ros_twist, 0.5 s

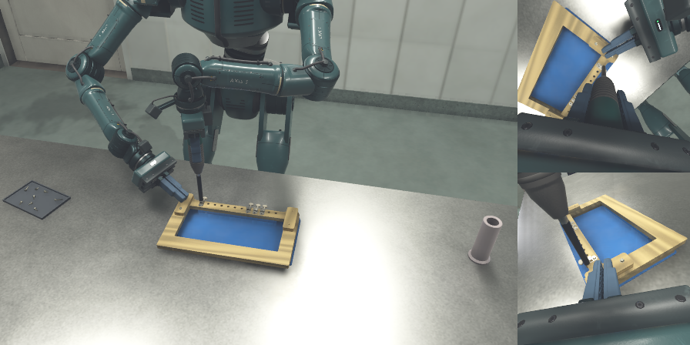R 492 -10 45, 32 85 -42, 94 -35 1, 3. L 476 32 175, -1 1 -100, -91 -41 0, 36. Base. Camera 1361 393 832, -77 -18 -61, -23 97 0

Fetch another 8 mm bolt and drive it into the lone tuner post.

right_twist: {linear: {x: 0.000, y: 0.000, z: 0.000}, angular: {x: 0.00, y: 0.00, z: 0.00}}
right_gripper: {position: 0.006}
left_twist: {linear: {x: 0.000, y: 0.000, z: 0.033}, angular: {x: 0.00, y: 0.00, z: 0.00}}
left_gripper: {position: 0.001}
cmd_vel: {linear: {x: 0.000, y: 0.000}, angular: {z: 0.000}}
